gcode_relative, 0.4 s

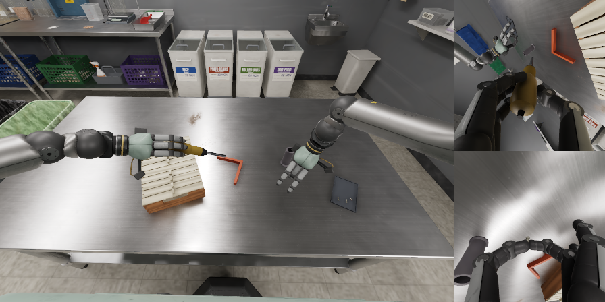R 538 -249 100, -9 26 -96, -80 55 23, 0, tips 0 -9 129, 23 78 145, 0 5 131, -23 78 145. L 519 163 271, 33 -85 -42, 46 53 -71, 30, tips 0 19 143, 23 -13 144, 0 -29 146, -23 -14 145. Base. Camera 134 2 698, 66 1 -75, 2 -100 0

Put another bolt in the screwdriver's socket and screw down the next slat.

T1 G91 G1 X12.2 Y75.7 Z19.6 A-4.0 B12.7 C-37.7 S0.0
T2 G91 G1 X0.0 Y0.0 Z0.0 A0.0 B0.0 C0.0 S15.3
